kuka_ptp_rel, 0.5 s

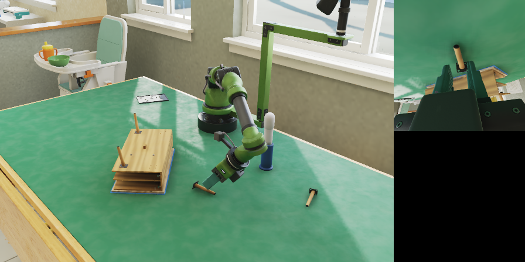R joints -52 68 11 45 -79 118 -82, 371 358 42, 18 -61 -77, 96 29 0, 26. Camera 1105 1139 717, -59 -68 -42, -76 66 0

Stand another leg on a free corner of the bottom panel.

PTP_REL {A1 0.41, A2 0.54, A3 0.25, A4 0.39, A5 0.30, A6 -1.23, A7 1.00}
